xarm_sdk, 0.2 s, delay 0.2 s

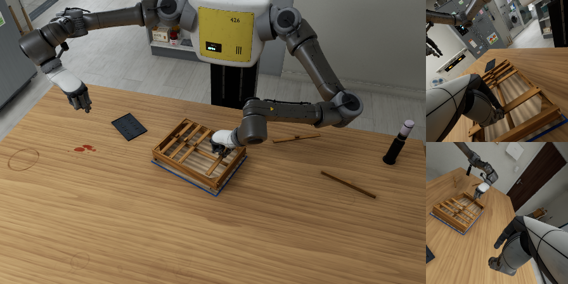R 597 -379 1053, 1 1 -100, 35 94 1, 11, tips 15 32 134, 17 70 135, 7 47 80, -11 44 71. L 517 87 861, -3 -6 -100, 27 96 -7, 0, tips 17 -42 134, 17 -60 135, 7 -49 68, -12 -47 60. Base. Camera 1333 275 1816, -66 -18 -73, -26 97 -1
right.set_servo_cartesian([596.7, -379.0, 1053.0, 179.5, 0.2, 159.3])
right.set_gripper_position(86)
right.move_thumb(15.4, 31.6, 134.1)
right.move_index(16.6, 69.9, 135.4)
right.move_middle(6.9, 46.7, 79.8)
right.move_ring(-11.0, 43.6, 71.0)
left.set_servo_cartesian([517.1, 87.4, 861.4, -176.1, -0.6, 164.1])
left.set_gripper_position(0)
left.move_thumb(17.2, -42.2, 134.0)
left.move_index(17.4, -59.6, 135.3)
left.move_middle(7.1, -48.6, 68.0)
left.move_ring(-11.5, -47.0, 60.1)
base.move(0.0, 0.0, 0.0)

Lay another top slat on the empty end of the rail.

right.set_gripper_position(85)
right.move_thumb(15.3, 31.7, 134.1)
right.move_index(16.5, 70.3, 135.4)
right.move_middle(6.8, 46.6, 79.9)
right.move_ring(-11.0, 43.6, 71.1)
left.set_servo_cartesian([517.9, 87.8, 850.7, -177.3, -2.6, 163.6])
left.move_thumb(19.2, -70.1, 121.1)
left.move_index(23.0, -31.9, 121.5)
left.move_middle(7.0, -48.5, 67.8)
left.move_ring(-11.6, -47.1, 60.2)
